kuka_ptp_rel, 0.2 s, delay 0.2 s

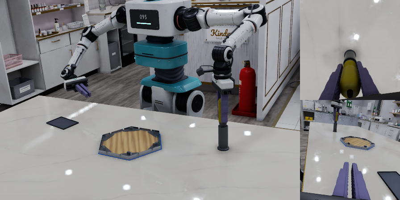R joints 18 70 -61 80 -13 66 -131, 361 -260 93, 17 96 -23, 98 -17 0, 8. L joints 56 99 -75 98 92 -71 141, 310 575 138, 0 0 -100, -62 -78 0, 34. Torso joints 408. Base. Camera 1464 1358 721, -66 -68 -34, -70 71 -7

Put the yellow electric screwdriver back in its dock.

R: GRIP(8.9)
L: PTP_REL {A1 -0.10, A2 -0.09, A3 -0.06, A4 0.05, A5 -0.17, A6 0.07, A7 0.17}
L: GRIP(59.6)
